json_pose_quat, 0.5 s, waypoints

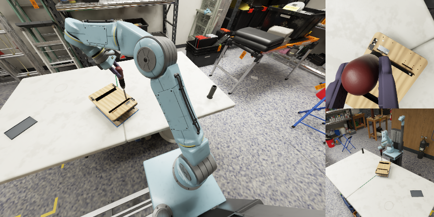R 524 207 330, -12 -42 -90, -94 33 -3, 34. Base. Camera 11 159 646, 59 -21 -78, -34 -94 0
{"arm": {"position": [0.524, 0.207, 0.330], "rotation": [0.174, 0.562, -0.796, 0.142], "gripper": 0.034}, "base": [0.000, 0.000, 0.000]}

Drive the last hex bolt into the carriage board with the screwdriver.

{"arm": {"position": [0.524, 0.197, 0.319], "rotation": [0.197, 0.658, -0.704, 0.181], "gripper": 0.026}}
